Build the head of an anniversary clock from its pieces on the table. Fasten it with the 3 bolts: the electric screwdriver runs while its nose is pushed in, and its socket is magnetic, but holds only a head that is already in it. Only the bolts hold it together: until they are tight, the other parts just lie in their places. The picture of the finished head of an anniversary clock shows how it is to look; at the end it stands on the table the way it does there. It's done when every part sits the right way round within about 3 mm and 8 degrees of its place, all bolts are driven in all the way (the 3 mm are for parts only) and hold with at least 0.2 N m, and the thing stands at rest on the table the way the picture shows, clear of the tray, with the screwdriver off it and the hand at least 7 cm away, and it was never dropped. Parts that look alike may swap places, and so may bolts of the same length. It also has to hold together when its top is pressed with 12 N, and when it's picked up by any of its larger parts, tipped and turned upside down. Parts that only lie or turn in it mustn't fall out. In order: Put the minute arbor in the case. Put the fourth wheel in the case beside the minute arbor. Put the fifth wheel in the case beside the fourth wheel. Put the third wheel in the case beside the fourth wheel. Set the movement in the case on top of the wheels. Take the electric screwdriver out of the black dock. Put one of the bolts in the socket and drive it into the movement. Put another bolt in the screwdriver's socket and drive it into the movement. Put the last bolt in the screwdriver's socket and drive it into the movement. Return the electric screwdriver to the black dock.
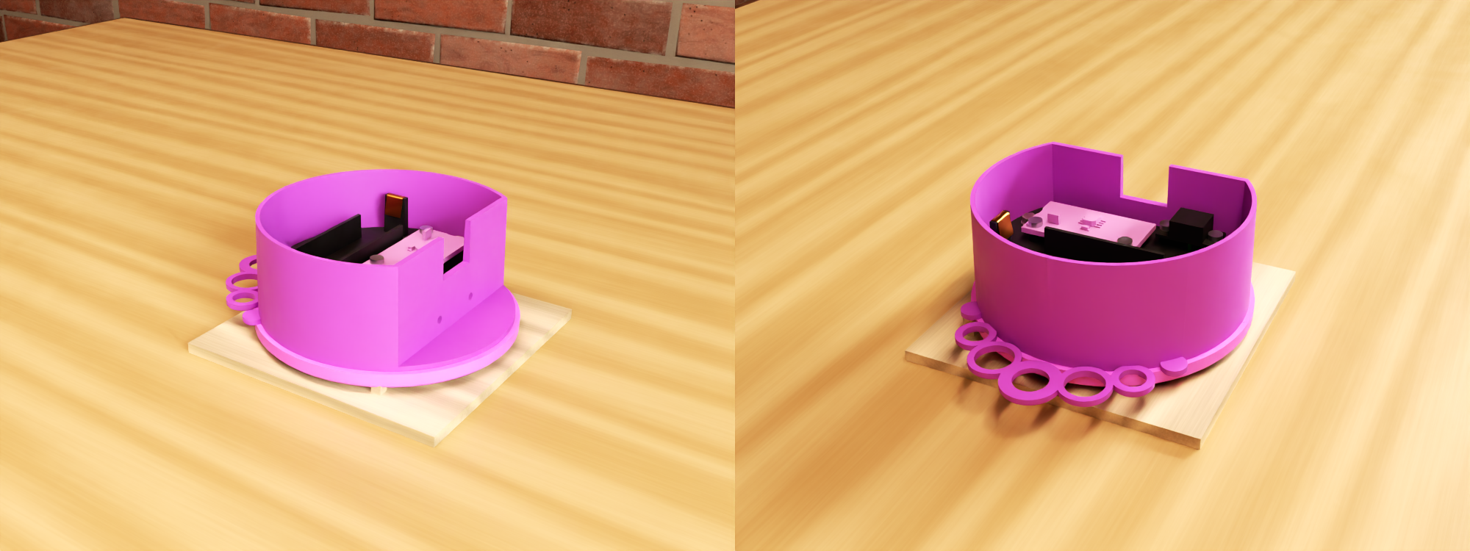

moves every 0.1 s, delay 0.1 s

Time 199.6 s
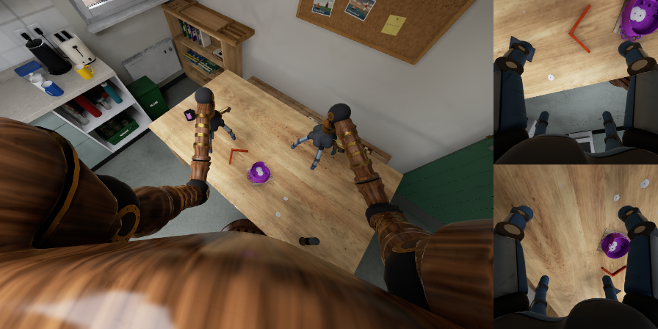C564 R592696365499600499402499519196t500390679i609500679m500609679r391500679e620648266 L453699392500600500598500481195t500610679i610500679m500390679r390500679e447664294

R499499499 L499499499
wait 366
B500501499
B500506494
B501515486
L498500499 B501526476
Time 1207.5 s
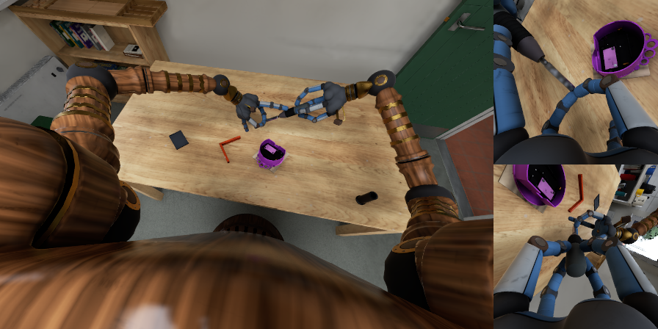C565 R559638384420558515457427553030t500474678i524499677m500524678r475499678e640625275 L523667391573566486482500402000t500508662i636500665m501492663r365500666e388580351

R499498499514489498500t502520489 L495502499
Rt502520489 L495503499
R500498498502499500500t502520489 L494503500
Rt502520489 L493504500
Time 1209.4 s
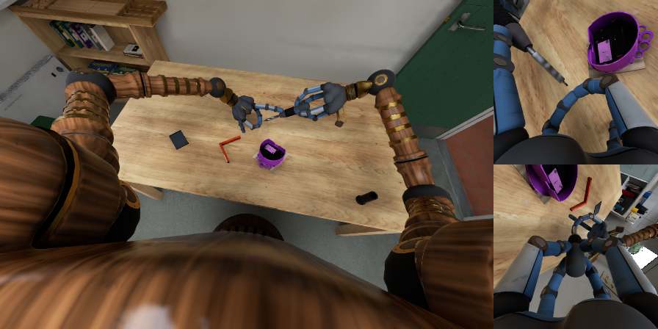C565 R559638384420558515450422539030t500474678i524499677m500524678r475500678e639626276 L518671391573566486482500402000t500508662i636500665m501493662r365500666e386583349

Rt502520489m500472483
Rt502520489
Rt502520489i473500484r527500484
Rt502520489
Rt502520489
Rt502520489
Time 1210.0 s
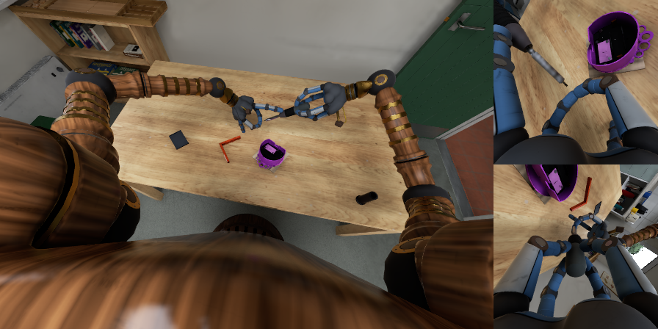C565 R559638384420558515450422539030t500474678i524499677m500524678r475500678e639626276 L518671391573566486482500402000t500508662i636500665m501493662r365500666e386583349

Rt502520489
Rt502520489
Rt502520489
Rt502520489
Rt502520489 Lm499500500r499500499
Rt502520489 Lt500504500i504500497m499496500r495500496
Rt502520489 Lt500508501i508500494m500491501r491500493
Rt502520489 Lt500509501i509500493m500490501r491500492
Rt502520489 Li506500495r494500495
Rt502520489
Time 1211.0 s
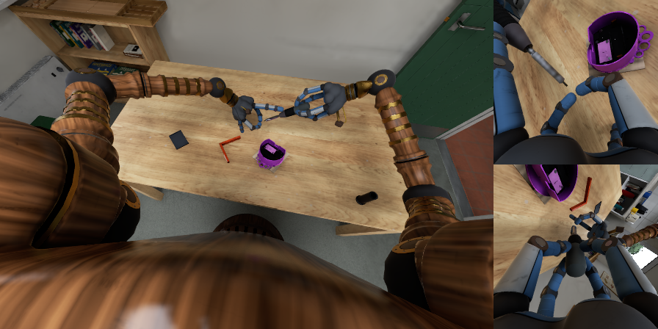C565 R559638384420558515450422539030t500474678i524499677m500524678r475500678e639626276 L518671391573566486482500402012t500516663i644500659m500485662r356500659e386583349

Rt502520489
Rt502520489 Lm500499500
Rt502520489
Rt502521489
Rt502521489
Rt502520489
Rt502520489
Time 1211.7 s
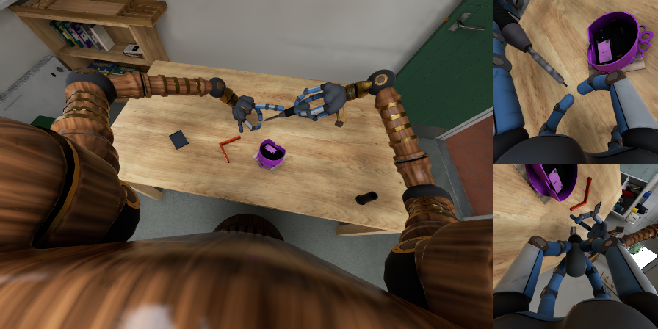C565 R559638384420558515450422539030t500475678i524499677m500524678r475500678e639626276 L518671391573566486482500402016t500518663i646500658m500482663r354500657e386583349

Rt502520488
Rt502521488
Rt502520488
Rt502520489
Rt502520489
Rt502520489
Rt502520489
Rt502520489
Rt502520489
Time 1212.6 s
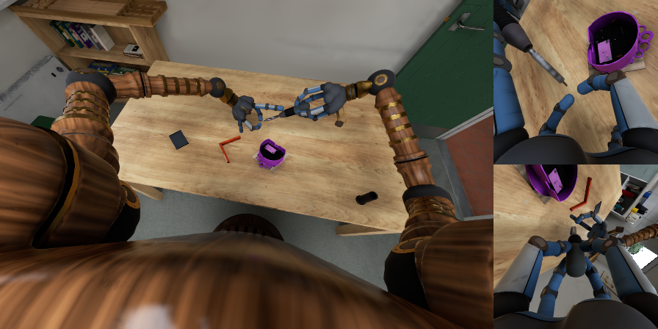C565 R559638384420558515450422539030t500475678i524499677m500524678r475500678e639626276 L518671391573566486482500402016t500518663i646500658m500482663r354500657e386583349

Rt502520488
Rt502520488
Rt502520489
Rt502520489
Rt502520489
Rt502520489
Rt502520489
Rt502520489
Rt502520489
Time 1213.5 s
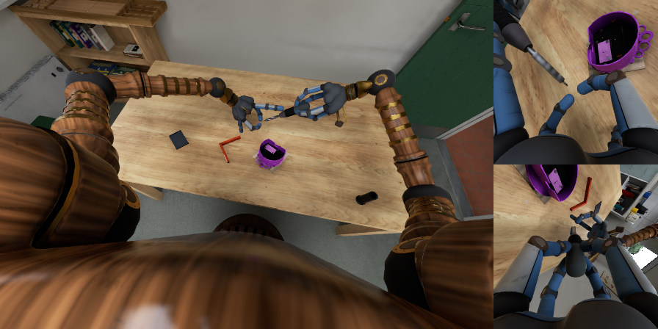C565 R559638384420558515450422539030t500475677i524499677m500524678r475500678e639626276 L518671391573566486482500402016t500518663i646500658m500482663r354500657e386583349

Rt502520489
Rt502520489
Rt502520489
Rt502520489
Rt502520489
Rt502520489
Rt502520489
Rt502520489
Rt502520489
Rt502520489
Rt502520489
Rt502520489
Rt502520489
Rt502520489
Rt502520489
Rt502520489
Rt502520489
Rt502520489
Rt502520489
Rt502520489
Rt502520489
Rt502520489
Rt502520489
Rt502520489
Rt502520489
Rt502520489
Rt502520489
Rt502520489
Rt502520489
Rt502520489
Rt502520489
Rt502520489
Rt502520489
Rt502520489
Rt502520489
Rt502520489
Rt502520489
Rt502520489
Rt502520489
Rt502520489
Rt502520489
Rt502520489
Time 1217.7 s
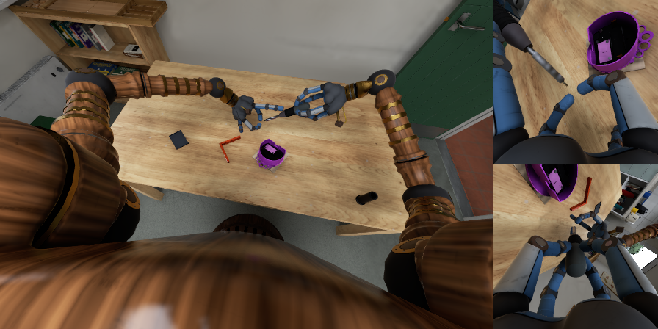C565 R559638384420558515450422539030t500475677i524499677m500524678r475500678e639626276 L518671391573566486482500402016t500518663i646500658m500482663r354500657e386583349

Rt502520489
Rt502520489
Rt502520489
Rt502520489
Rt502520489
Rt502520489
Rt502520489
Rt502520489r526499485
Rt502520489
Rt502520489
Rt502520489
Rt502520489
Rt502520489
Rt502520489
Rt502520489
Rt502520489
Rt502520489m500471482
Rt502520489
Rt502520489
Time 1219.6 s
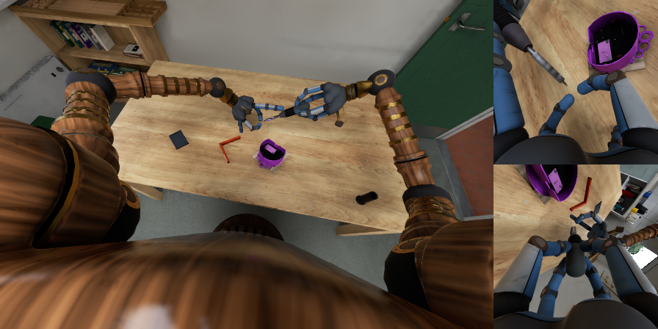C565 R559638384420558515450422539030t500475678i524499677m500524678r475500678e639626276 L518671391573566486482500402016t500518663i646500658m500482663r354500657e386583349

Rt502520489
Rt502520489
Rt502520489
Rt502520489
Rt502520489
Rt502520489
Rt502520489
Rt502520489
Rt502520489
Rt502520489
Rt502520489
Rt502520489
Rt502520489
Rt502520489
Rt502520489
Rt502520489
Rt502520489r526500485
Rt502520489
Rt502520489
Rt502520489
Rt502520489
Rt502520489
Rt502520489
Rt502520489
Rt502520489
Rt502520489
Rt502520489
Rt502520489
Rt502520489
Rt502520489
Rt502520489
Rt502520489
Rt502520489
Rt502520488
Rt502520488
Rt502520489
Rt502520489
Rt502520489
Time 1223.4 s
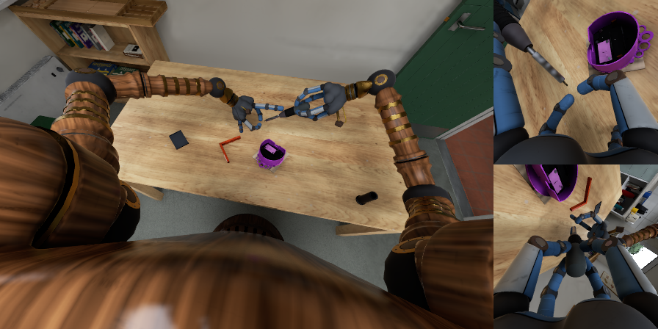C565 R559638384420558515450422539030t500475677i524499677m500524678r475500678e639626276 L518671391573566486482500402016t500518663i646500658m500482663r354500657e386583349

Rt502520489
Rt502520489
Rt502520489
Rt502520489
Rt502520489
Rt502520489
Rt502520489
Rt502520489
Rt502520489
Rt502520489
Rt502520489
Rt502520489
Rt502520489
Rt502520489
Rt502520489
Rt502520489 L498501499
Rt502520489 L495503499
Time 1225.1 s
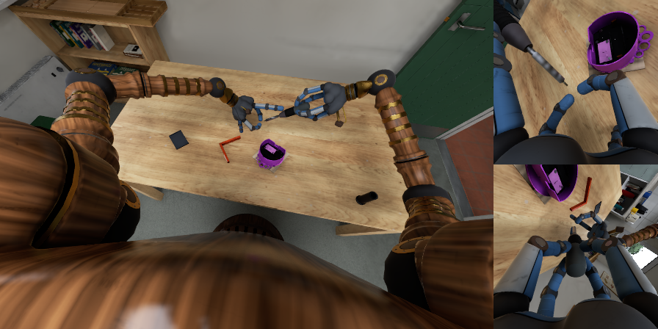C565 R559638384420558515450422539030t500475677i524499677m500524678r475500678e639626276 L518671391573566486482500402016t500518663i646500658m500482663r354500657e386583349

Rt502520489 L491506500
Rt502520489 L488508501501501500500
Rt502520489 L487509500504504501500
Rt502520489 L487509500508507501500
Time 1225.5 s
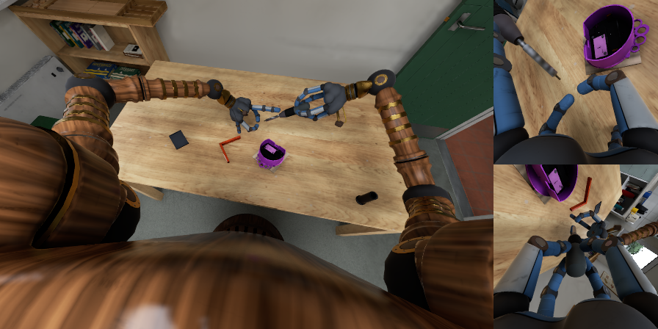C565 R559638384420558515450422539030t500475677i524499677m500524678r475500678e639626276 L514675392573567486479502402016t500518663i646500658m500482663r354500657e384586347

Rt502520489 L489507499513511502500e501501500
R500498498500500500500t502520489 L492505497516515503500
R498494496500500498500t502520489 L495503496519519503500
R495489493501499494500t502520488 L497502495521521504500e506492506
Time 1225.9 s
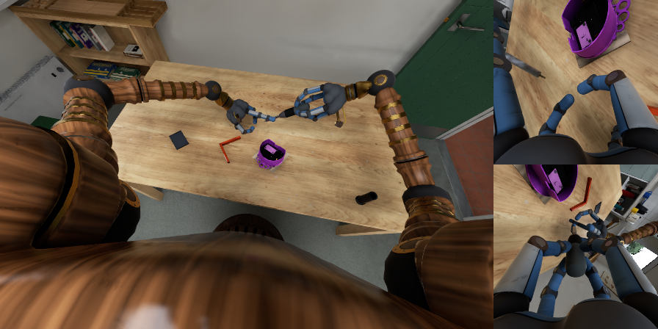C565 R559638383421559514449423539030t500475677i524499677m500524678r475500678e640625276 L510678391568572487458524412016t500518663i646500658m500482663r354500657e383586346

R488483488501497489500t502520489 L498500496521522504500
R481480482501496484500t502520489e513468519 L498499496520523504500e508489508
R474481476501495480500t502520489 L498500495520524504500
R468485471500494477500t502520489m499471482 L498500495520525504500
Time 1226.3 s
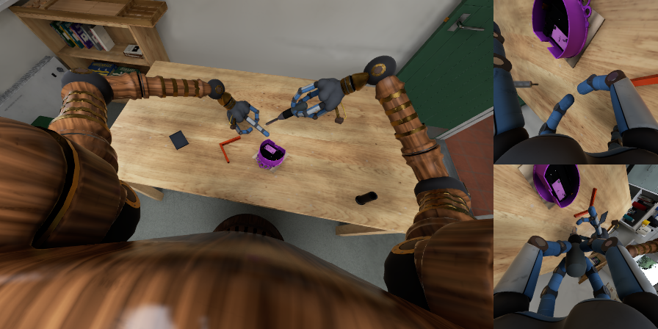C565 R552632376436576512431437535030t500475677i524499677m500524678r475500678e645613282 L509679390559580489430544443016t500518663i646500658m500482663r354500657e384581349

R464491466499493476500t502521488 L498500495518525505500e510491508
R463494465499493476500t502521488 L498501496517525505500
R463498466498493476500t502521488e482455551 L498501496517525504500e511490508
R464501467498492477500t502520489 L498500495517526505500
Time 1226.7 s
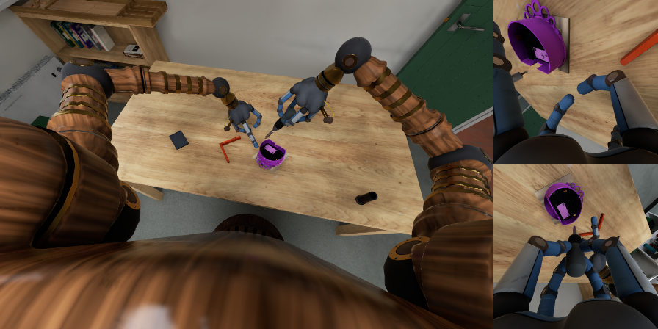C565 R537631362467594505410467527030t500475677i524499677m500524678r475500678e642594301 L508680389550586490414549487016t500518663i646500658m500482663r354500657e388576351

R468504471498492479500t502520488 L498500495516527505500
R474507476497494483500t502520488m500471482 L498501495515527505500e512492508
R483507483497496488500t502520488 L498500495514527505500
R490505489498497492500t502520489 L499500495513527506500e514490508
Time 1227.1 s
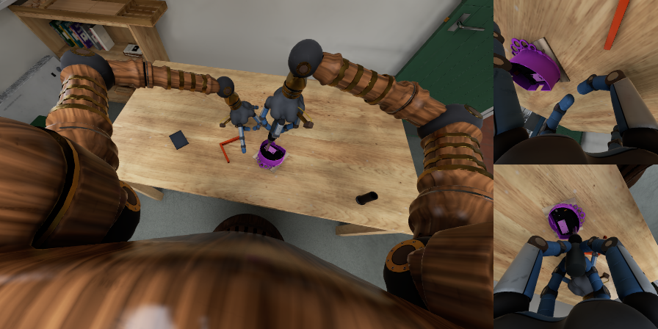C565 R527634351493600500402493519030t500475677i524499677m500524678r475500678e629583318 L507680387540591492415540535016t500518663i646500658m500482663r354500657e392571354

R497502494t502520489 L499500496512528506500
Rt502520489 L500500495512528506500e516490509
Rt502520488e500500501 L499501495511528506500
R500497499t502520488 L499500495510529506500
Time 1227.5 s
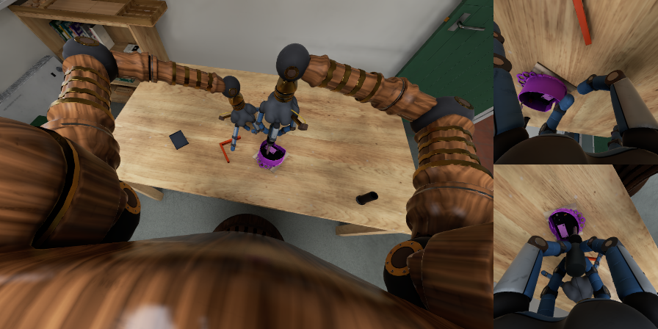C565 R526634350497600499402497518030t500475677i524499677m500524678r475500678e626581321 L506680386529595494436524573016t500518663i646500658m500482663r354500657e397565357

Rt502520488 L498500495509529506500e517491507
Rt502520489 L498501495509529506500
Rt502520489 L498501495508530506500e519491507
Rt502520489e499503501 L499502494507530506500
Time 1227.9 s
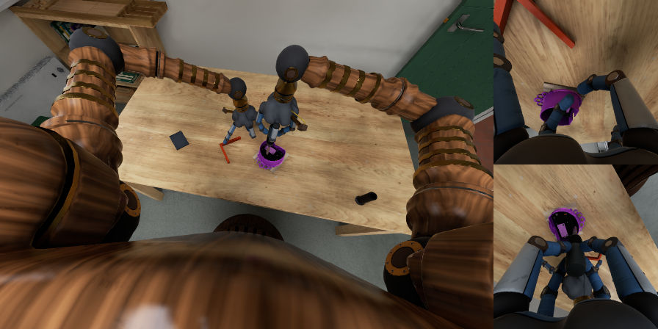C565 R526637350496600499402497518030t500475677i524499677m500524678r475500678e626583320 L504684384519598496475509596016t500518663i646500658m500482663r354500657e404564360

Rt502520489 L499501496507529507500e520491507
Rt502520488e499503502 L499502494505529507500
Rt502520488 L499498496504529507500e520491506
Rt502520488e499503502 L498502494503528507500
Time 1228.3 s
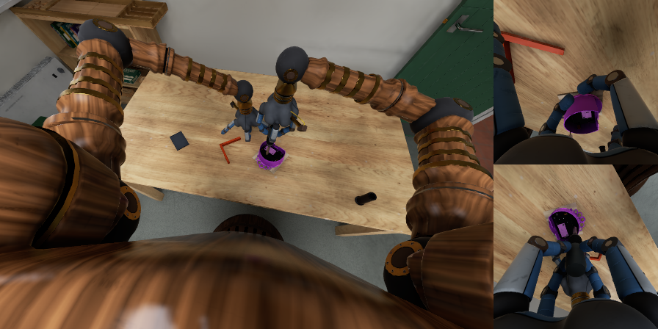C565 R526637350496600499402497518030t500475677i524499677m500524678r475500678e626583320 L503685382508600498519501598016t500518663i646500658m500482663r354500658e411560362

Rt502520489 L499499497503524505500e518493505
Rt502520489 L499502496502519504500
Rt502520489 L499498499502513503500
Rt502520489 L499501497500508503500
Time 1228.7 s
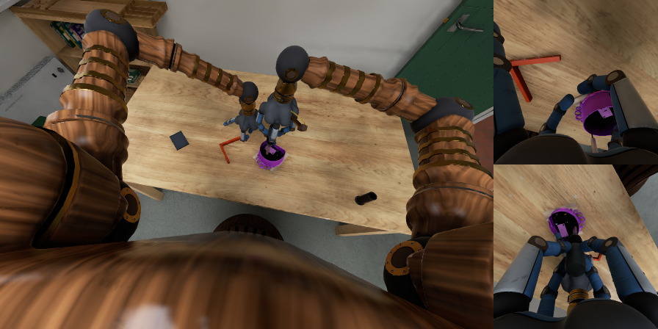C565 R526636350496600499402497518030t500475677i524499677m500524678r475500678e626582320 L502685381501600500548499588016t500518663i646500658m500482663r354500658e416557364

Rt502520489
Rt502520489
Rt502521489
Rt502521489
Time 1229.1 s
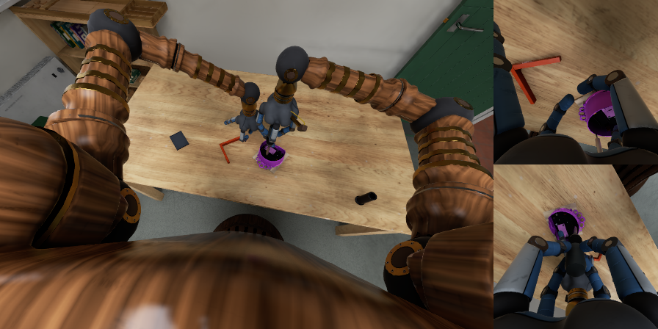C565 R526636350496600499402497518030t500475678i524499677m500524678r475500678e626582320 L502685381499600500550501587016t500518663i646500658m500482663r354500658e417557364

Rt502521488
Rt502520488
Rt502520488
Rt502520488
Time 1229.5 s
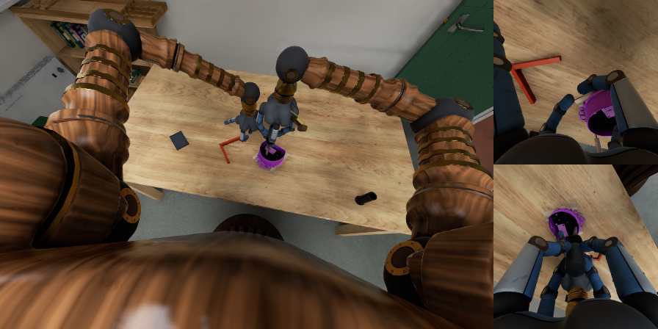C565 R526636350496600499402497518030t500475678i524499677m500524678r475500678e626582320 L502685381499600500550501587016t500518663i646500658m500482663r354500658e417557364

Rt502520488
Rt502520488
Rt502520488
Rt502520488
Rt502520488
Rt502520488
Rt502520488
Rt502520488
Rt502520488
Rt502520488
Rt502520488i473501483
Rt502520489
Rt502520489
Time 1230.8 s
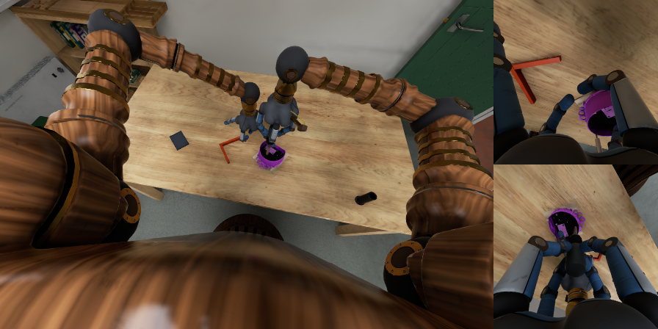C565 R526636350496600499402497518030t500475677i524500677m500524678r475500678e626582320 L502685381499600500550501587016t500518663i646500658m500482663r354500658e417557364

Rt502520489
Rt502520488
Rt502520488
Rt502520488
Rt502520489i473500484
Rt502520489
Rt502520489
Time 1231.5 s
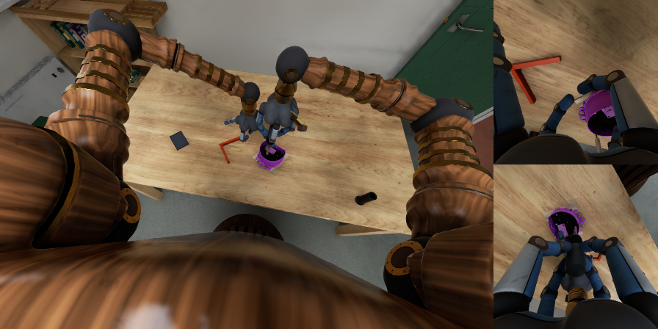C565 R526636350496600499402497518030t500475678i524500677m500524678r475500678e626582320 L502685381499600500550501587016t500518663i646500658m500482663r354500658e417557364

Rt502520488
Rt502520488
Rt502520488
Rt502520489
Rt502520489
Rt502520488
Rt502520488
Rt502520488
Rt502520489
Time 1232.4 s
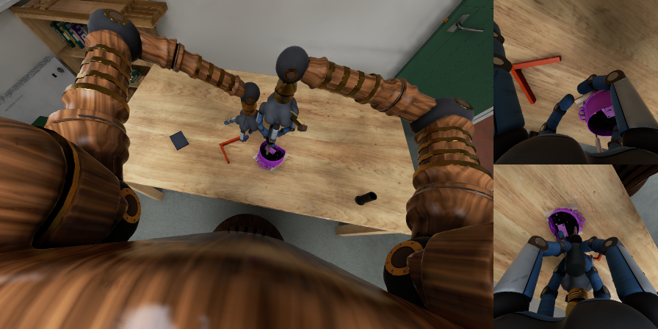C565 R526636350496600499402497518030t500475678i524500677m500524678r475500678e626582320 L502685381499600500550501587016t500518663i646500658m500482663r354500658e417557364

Rt502520489
Rt502520488
Rt502520488
Rt502520488
Rt502520489
Rt502520489
Rt502520489
Rt502520488
Rt502521488
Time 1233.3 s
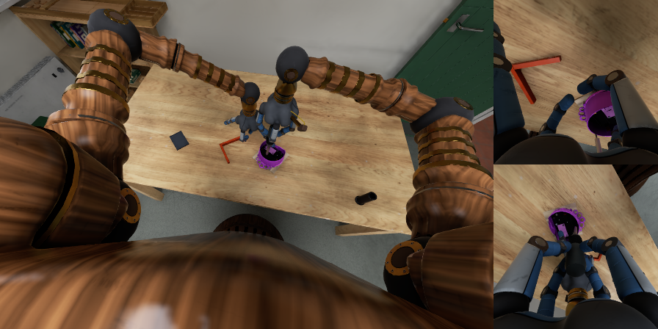C565 R526636350496600499402497518030t500475678i524500677m500524678r475500678e626582320 L502685381499600500550501587016t500518663i646500658m500482663r354500658e417557364

Rt502521488
Rt502521488
Rt502520488
Rt502521488
Rt502521488
Rt502521488
Rt502521488
Rt502521488
Rt502521488
Rt502521488m501471482
Rt502521488
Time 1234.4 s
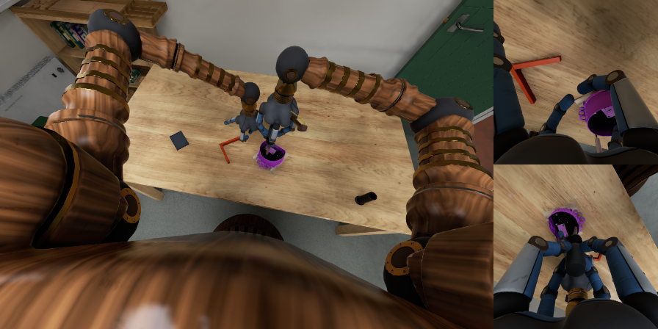C565 R526636350496600499402497518030t500475678i524500677m500524678r475500678e626582320 L502685381499600500550501587016t500518663i646500658m500482663r354500658e417557364

R500500499500500499500t502521488 L500503499
R500503499t502521488 L500507499
R500506499501500499500t502521488 L500510499
R500509498501500499500t502521488 L500510500
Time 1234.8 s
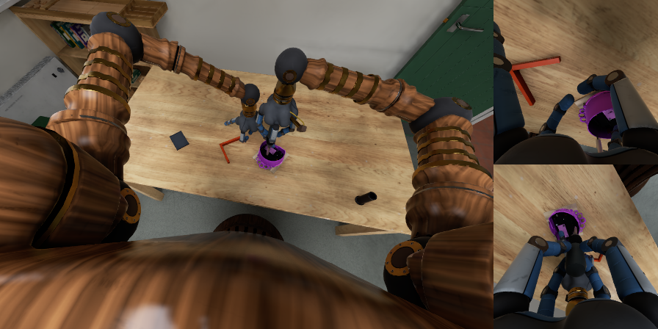C565 R526638350498600499402498518030t500475678i524499677m500524678r475500678e626583320 L502688381499600499550501587016t500518663i646500658m500482663r354500658e418559364

R500511498t502521488 L500510499
R500511499t502521488 L500509499
R500510499t502521488 L500506499
R500510498t502521488
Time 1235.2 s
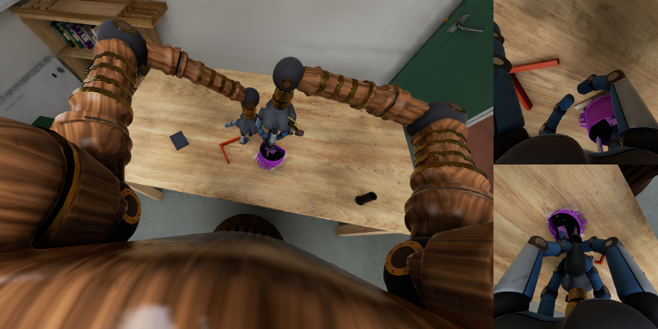C565 R526644350498600500402498518030t500475678i524499677m500524678r475500678e625586319 L502692381499600499550501587016t500518663i646500658m500482663r354500658e418562364

R500508498t502521488
R500505499t502521488
Rt502521488
R500499499t502521488
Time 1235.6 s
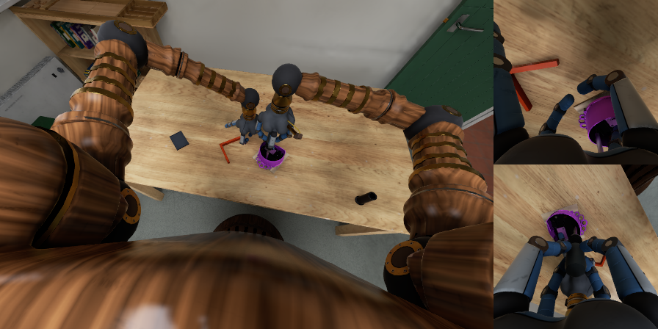C565 R526647350498600500402498518030t500475678i524499677m500524678r475500678e625588319 L502692381499600500550501587016t500518663i646500658m500482663r354500658e418562364

Rt502521488
Rt502521488
Rt502521488
Rt502521488
Rt502521488
Rt502521488
Rt502521488
Rt502521488
Rt502521488m500471482r525499486
Rt502521488
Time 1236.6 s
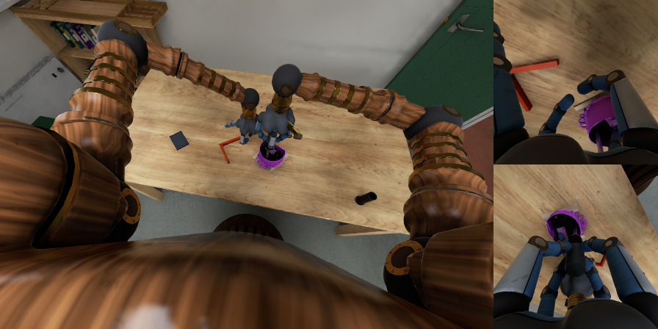C565 R526647350498600500402498518030t500475678i524499677m500524678r475500678e626588319 L502692381499600500550501587016t500518663i646500658m500482663r354500658e418562364

Rt502521488
Rt502521488
Rt502521488
Rt502521488
Rt502521488
Rt502521488
Rt502521488
Rt502521488
Rt502521488
Rt502521488
